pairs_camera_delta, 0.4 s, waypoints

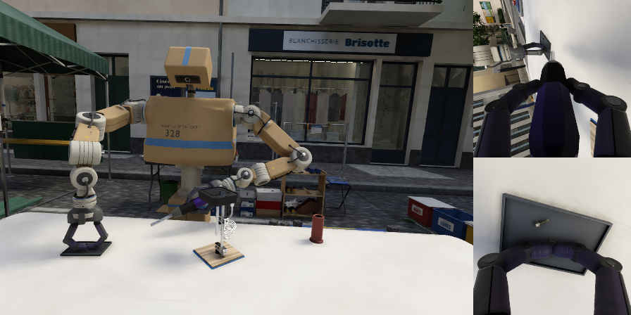R -462 289 738, -4 99 14, 96 0 29, 0, tips 0 -8 128, 0 7 128. L -168 176 877, -84 40 -37, 31 91 28, 27, tips 0 24 146, 0 -20 145. Base. Camera 409, 4 -99 -14

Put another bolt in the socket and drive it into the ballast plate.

R: position x=+2 y=-2 z=+0 rotation rx=-0.2 ry=+0.4 rz=-0.1 thumb thumb_x=+0 thumb_y=+6 thumb_z=-3 index index_x=+0 index_y=-9 index_z=-5 | L: position x=+0 y=+0 z=+0 rotation rx=-0.1 ry=+0.2 rz=-0.4 grip=-15 thumb thumb_x=+0 thumb_y=-26 thumb_z=-11 index index_x=+0 index_y=+35 index_z=-18 | base forward=+0 left=-1 turn_left=+0.0
